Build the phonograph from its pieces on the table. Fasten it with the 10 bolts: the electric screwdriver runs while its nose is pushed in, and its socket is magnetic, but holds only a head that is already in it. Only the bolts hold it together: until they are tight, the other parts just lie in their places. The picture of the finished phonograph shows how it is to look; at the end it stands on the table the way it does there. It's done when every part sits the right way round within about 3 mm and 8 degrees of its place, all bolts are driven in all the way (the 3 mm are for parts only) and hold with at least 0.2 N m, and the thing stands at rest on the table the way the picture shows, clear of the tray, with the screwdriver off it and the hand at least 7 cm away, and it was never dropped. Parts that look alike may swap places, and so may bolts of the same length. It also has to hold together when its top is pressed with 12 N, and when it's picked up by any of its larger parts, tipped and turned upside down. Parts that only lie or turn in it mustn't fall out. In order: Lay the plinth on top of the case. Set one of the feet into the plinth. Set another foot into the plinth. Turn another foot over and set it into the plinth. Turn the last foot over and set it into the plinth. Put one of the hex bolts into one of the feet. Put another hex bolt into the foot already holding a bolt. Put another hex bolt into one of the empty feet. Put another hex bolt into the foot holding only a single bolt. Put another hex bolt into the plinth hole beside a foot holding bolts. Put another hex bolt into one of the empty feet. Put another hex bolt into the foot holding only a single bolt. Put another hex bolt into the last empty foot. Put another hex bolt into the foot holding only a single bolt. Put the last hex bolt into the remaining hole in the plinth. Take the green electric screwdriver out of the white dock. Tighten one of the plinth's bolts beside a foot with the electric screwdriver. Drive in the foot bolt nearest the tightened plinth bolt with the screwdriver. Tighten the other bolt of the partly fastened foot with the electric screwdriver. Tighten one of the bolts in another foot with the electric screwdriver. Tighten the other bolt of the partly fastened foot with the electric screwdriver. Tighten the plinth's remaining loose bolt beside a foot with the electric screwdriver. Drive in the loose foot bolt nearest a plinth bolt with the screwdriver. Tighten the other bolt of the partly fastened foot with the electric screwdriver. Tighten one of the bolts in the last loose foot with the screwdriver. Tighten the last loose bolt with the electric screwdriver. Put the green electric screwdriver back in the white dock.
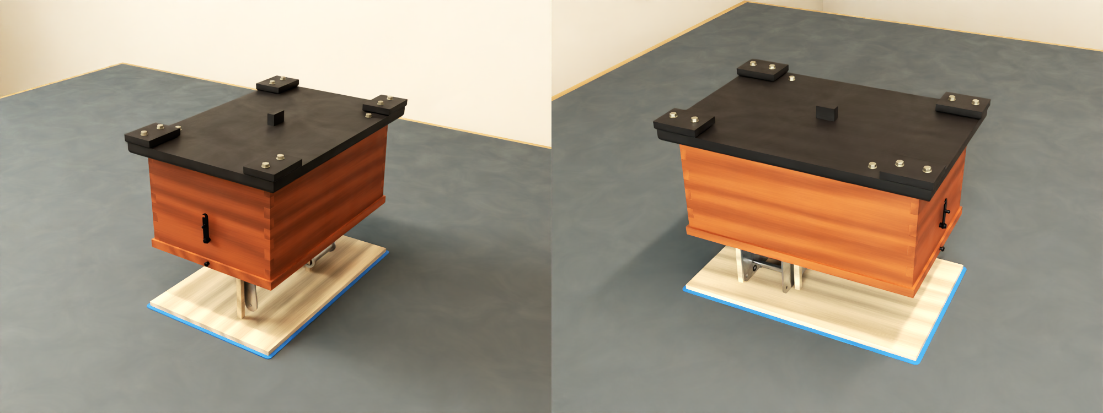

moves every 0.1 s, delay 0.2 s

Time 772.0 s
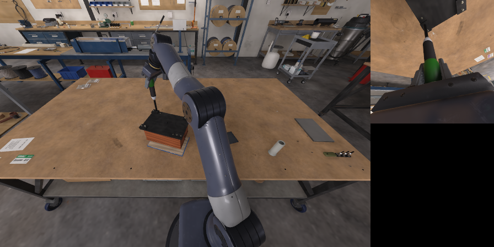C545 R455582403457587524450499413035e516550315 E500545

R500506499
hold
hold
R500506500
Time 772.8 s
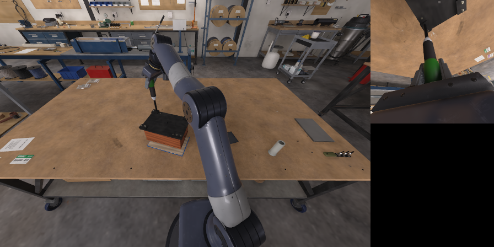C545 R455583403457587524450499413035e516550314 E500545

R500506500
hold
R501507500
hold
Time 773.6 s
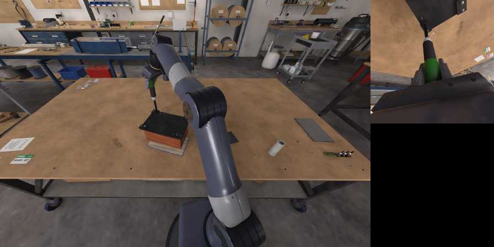C545 R455583403457587524450499413035e516550314 E500545

hold
R500506500
hold
R500506500
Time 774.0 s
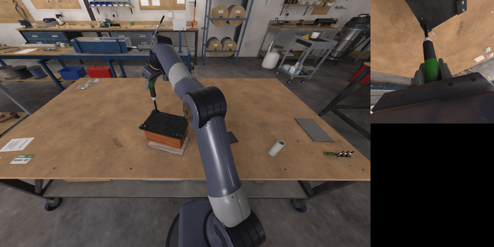C545 R455583403457587524450499413035e516550314 E500545

hold
R500507500
hold
R500506500
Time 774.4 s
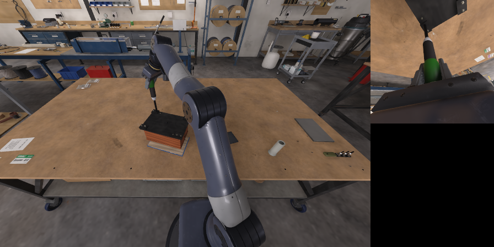C545 R455583403457587524450499413035e516550314 E500545

hold
hold
hold
hold
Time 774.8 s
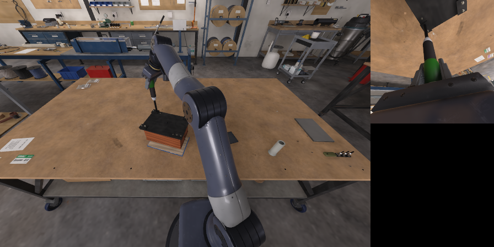C545 R455583403457587524451499413035e516550314 E500545

R500507500
hold
R500506500
hold
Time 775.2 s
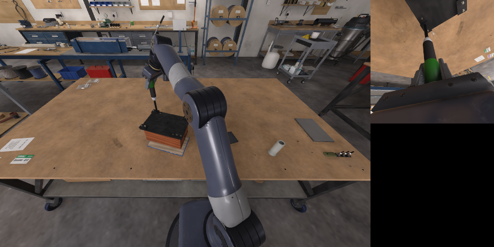C545 R455583403457587524450499413035e516550314 E500545

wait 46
R500503500
R500498500
R501490500
R500483500500501500500
R496478501500506501500
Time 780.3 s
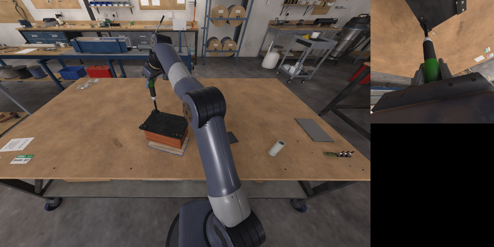C545 R455582403457587524450499413035e516550315 E500545

R490483502500511501500
R490490503501511500500
R492494503501509500500
R497497501500505501500
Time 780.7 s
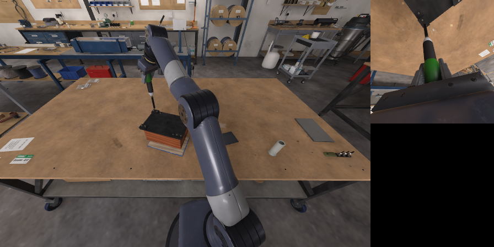C545 R452576405459587528441499419035e513554317 E500545

hold
hold
R501498498501500500500
R501498499
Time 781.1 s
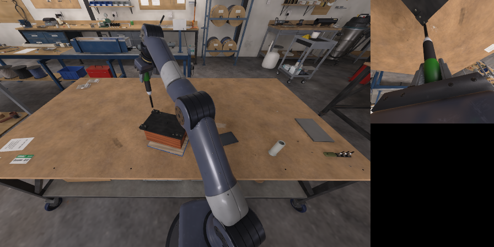C545 R451575405461587531436499423035e511555318 E500545

hold
hold
hold
hold
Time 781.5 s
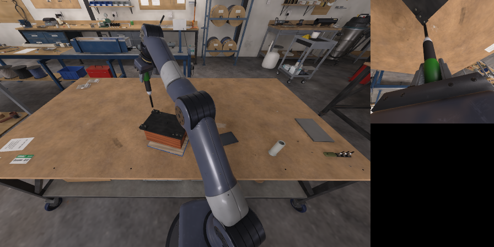C545 R451575406461587532436499423035e511555318 E500545

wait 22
R502500498
R502503498
R502506498
R502508498
R502507498
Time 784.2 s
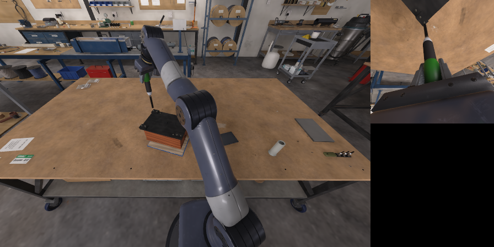C545 R451576405461586532436499423035e511554317 E500545

R501506498
R501505499
R501505498
R501506499
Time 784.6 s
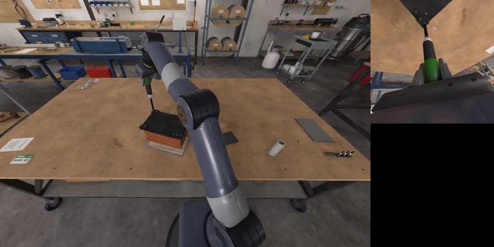C545 R451580405461586532436499423035e512552315 E500545

R501505499
hold
R501504499499500500500
R501505499
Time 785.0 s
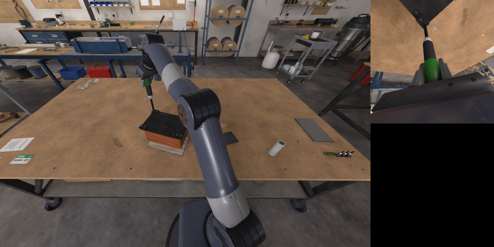C545 R451581405461586532436500423035e513551314 E500545

hold
R500505499
R500506499
hold
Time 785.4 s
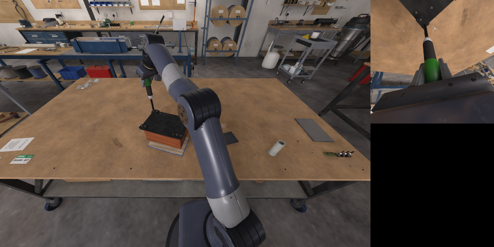C545 R451581405461586532436500423035e513551314 E500545

R501506499
hold
hold
hold
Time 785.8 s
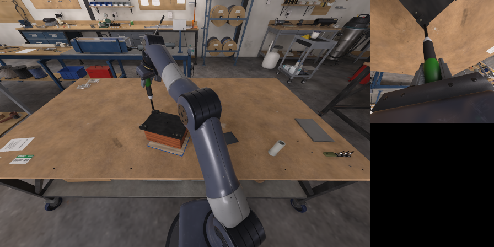C545 R451582405461586532436500423035e513550314 E500545

hold
hold
hold
hold
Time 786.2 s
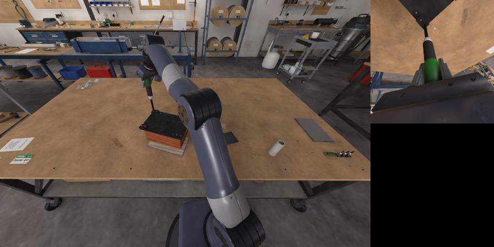C545 R451582405461586532436500423035e513550314 E500545

hold
hold
hold
R500506500
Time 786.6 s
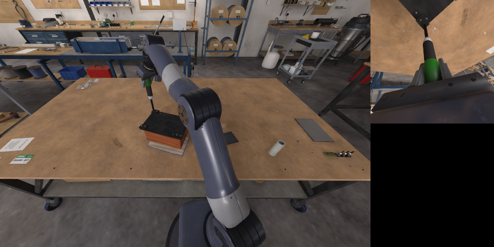C545 R451582405461586532436500423035e513550314 E500545

hold
R500506499
R501506499
hold
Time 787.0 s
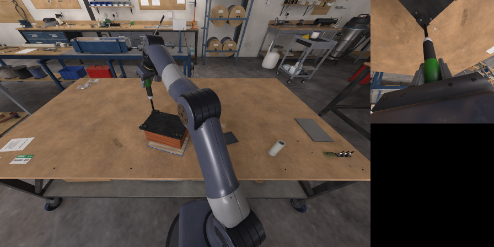C545 R451582405461586532436500423035e513551314 E500545

R500507500
hold
hold
hold
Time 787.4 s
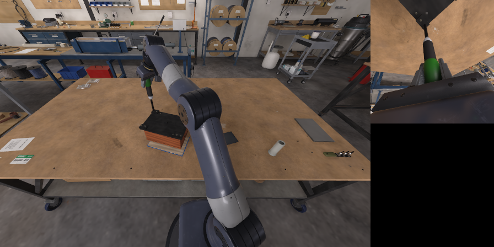C545 R451582405461586532436500423035e513550314 E500545

hold
hold
R501507499
hold
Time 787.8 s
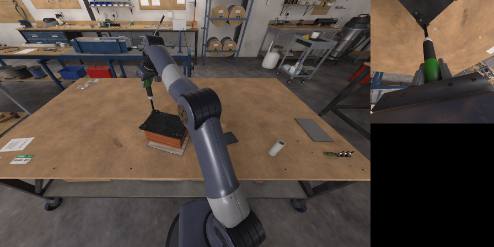C545 R451583405461586532436500423035e513550314 E500545

hold
R500507500
hold
hold
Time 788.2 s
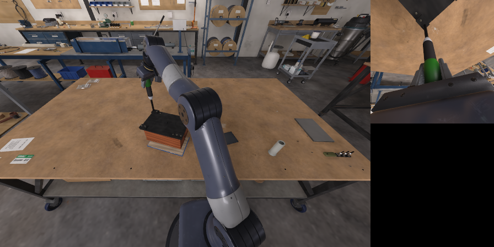C545 R451583405461586532436500423035e513550313 E500545

hold
hold
R500507500
hold
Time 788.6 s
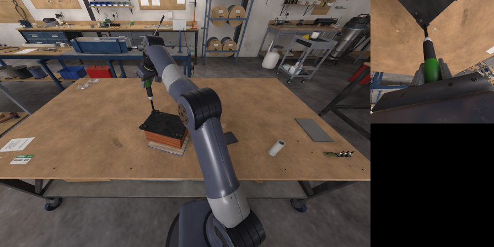C545 R451583405461586532436500423035e513550314 E500545

hold
R500507499
hold
hold
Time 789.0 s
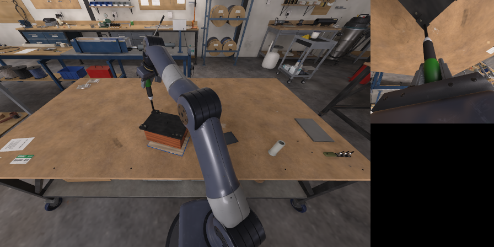C545 R451583405461586532436500423035e513550314 E500545

R500507500
hold
hold
R501507499
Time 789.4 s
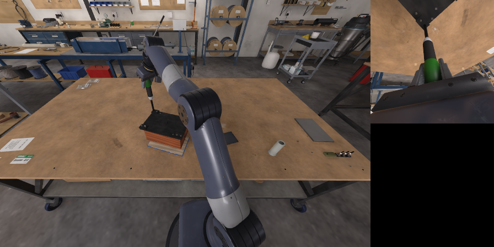C545 R451583405461586532436500423035e513550314 E500545

hold
hold
R500507500
hold
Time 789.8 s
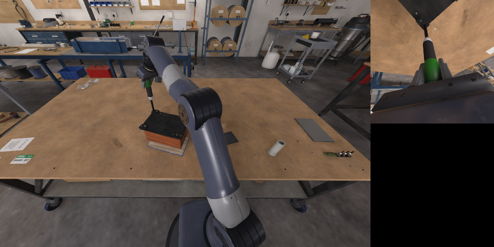C545 R451583405461586532436500423035e513550313 E500545

hold
hold
R500508500
hold
hold
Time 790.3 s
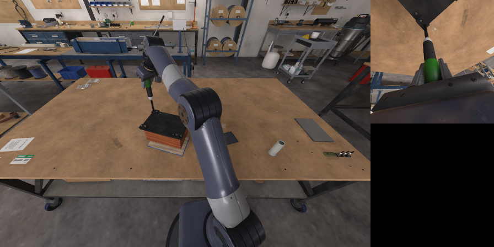C545 R451583405461586532436500423035e513550314 E500545

hold
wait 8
R500506500
R500504500
R500499499
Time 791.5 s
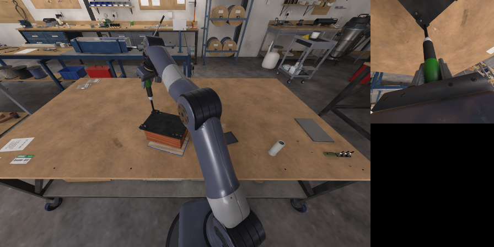C545 R451583405461586532436500423035e513550314 E500545

R500492498
R499487494499499500500
R496482485499496500500
R492482474500493501500
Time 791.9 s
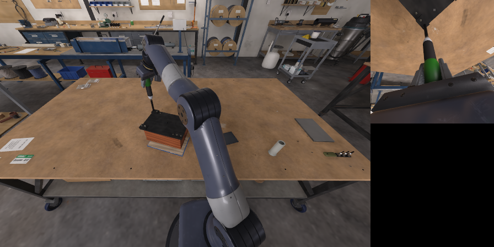C545 R451582405461587532436500423035e512551314 E500545

R488487463500490500500
R487492455500487500500
R486495451500486500500
R487496453500487500500
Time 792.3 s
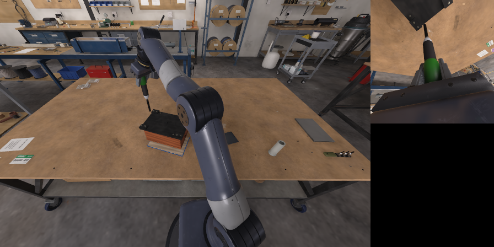C545 R447576395458587527444499417035e513546308 E500545

R489497460500488500500
R492499471500491500500
R496500483499495500500
R499500491
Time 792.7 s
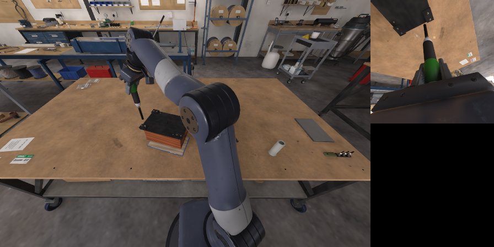C545 R441575376454587519461499408035e516538296 E500545

R501499496500499500500
hold
hold
hold
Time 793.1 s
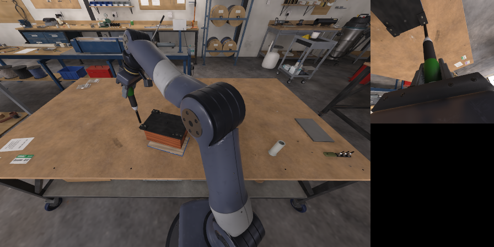C545 R439575371453587516466499406035e516537294 E500545

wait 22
R501500499
R501504500
R501506500
R502507499
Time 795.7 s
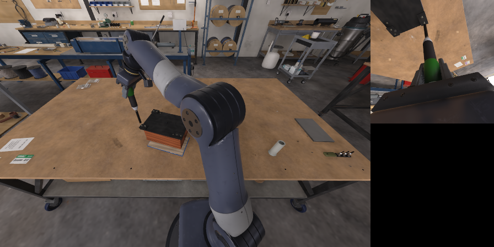C545 R439576371453587516466499406035e516537294 E500545

R502506499
R502505499
R501505499
R501505499
